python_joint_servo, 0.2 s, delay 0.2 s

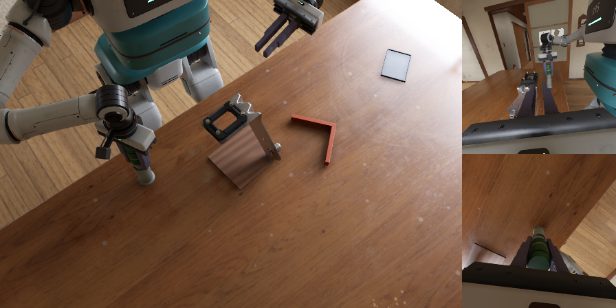R joints 63 61 -67 131 -100 98 -53, 339 -237 872, 0 0 -100, -87 -50 0, 38. L joints -45 59 31 132 -41 54 -79, 305 170 1000, 25 -95 -17, -96 -26 4, 17. Torso joints 339. Base. Camera 868 -302 1828, -38 25 -89, 55 83 0
right.servo_j([1.098, 1.059, -1.169, 2.280, -1.753, 1.704, -0.931])
right.gripper.move(0.038)
left.servo_j([-0.794, 1.033, 0.546, 2.304, -0.709, 0.938, -1.388])
left.gripper.move(0.017)
torso.move(0.339)
base.move(0.000, 0.000, 0.000)

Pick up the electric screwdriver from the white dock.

right.servo_j([1.135, 1.051, -1.145, 2.284, -1.704, 1.741, -0.918])
right.gripper.move(0.028)
left.servo_j([-0.795, 1.032, 0.547, 2.305, -0.709, 0.939, -1.387])
